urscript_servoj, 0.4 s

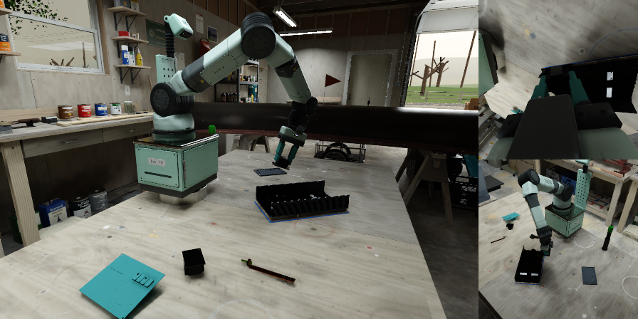R joints 4 55 48 104 -42 63 -59, 361 168 153, -27 -17 -95, 79 52 -32, 42. Camera 613 -800 418, -40 88 -26, 91 42 1
servoj([0.0744, 0.9650, 0.8359, 1.8177, -0.7372, 1.0970, -1.0245])
rq_move(142)

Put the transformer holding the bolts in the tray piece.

servoj([0.2513, 0.8614, 0.8058, 2.0357, -0.9375, 0.7701, -1.0670])
rq_move(169)
